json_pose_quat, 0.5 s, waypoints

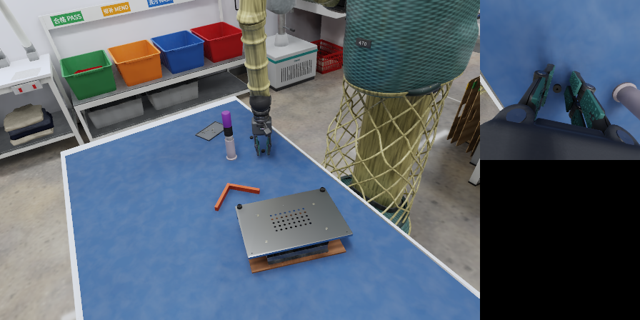R 523 -196 31, 2 2 -100, 79 -62 0, 30. Base. Camera 1188 669 831, -42 -67 -61, -80 59 -9
{"arm": {"position": [0.523, -0.196, 0.031], "rotation": [0.007, -0.899, -0.437, -0.014], "gripper": 0.030}, "base": [0.000, 0.000, 0.000]}

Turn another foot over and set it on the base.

{"arm": {"position": [0.523, -0.196, 0.021], "rotation": [0.010, -0.899, -0.437, -0.016]}}
